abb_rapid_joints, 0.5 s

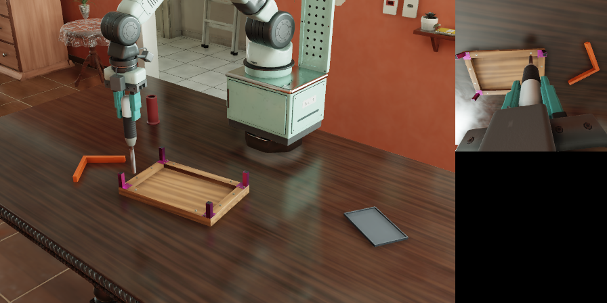R joints 8 39 5 87 -3 54 -20, 543 -72 255, 0 0 -100, 31 -95 0, 33. Camera 1365 983 815, -67 -58 -46, -65 76 0
MoveAbsJ [7.5,39.3,4.6,86.9,-3.4,53.8,-20.0], vmax, fine, tool0;
g_MoveTo 32.6;

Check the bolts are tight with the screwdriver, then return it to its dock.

MoveAbsJ [10.8,39.0,4.5,88.1,-3.3,53.0,-23.4], vmax, fine, tool0;
g_MoveTo 0.0;
